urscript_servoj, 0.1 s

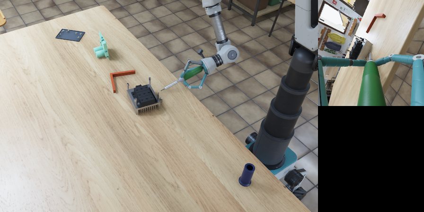R joints 24 66 -116 98 -60 -83 -28, 346 -399 42, 91 -20 -35, -34 8 -94, 21, tips 0 -18 165, 15 8 165, -14 8 165. Torso joints 488. Base. Camera 1102 575 1141, -38 -58 -72, -84 54 1
servoj([0.4179, 1.1435, -2.0177, 1.7082, -1.0499, -1.4440, -0.4854])
rq_move(224)
set_thumb([0.000, -0.018, 0.165])
set_index([0.015, 0.008, 0.165])
set_middle([-0.014, 0.008, 0.165])
set_torso([0.488])
set_base([0.000, 0.000, 0.0000])

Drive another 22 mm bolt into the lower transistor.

servoj([0.4230, 1.1541, -2.0176, 1.7247, -1.0477, -1.4337, -0.4900])
rq_move(245)
set_thumb([0.000, 0.000, 0.155])
set_index([0.000, -0.004, 0.154])
set_middle([0.008, -0.007, 0.146])
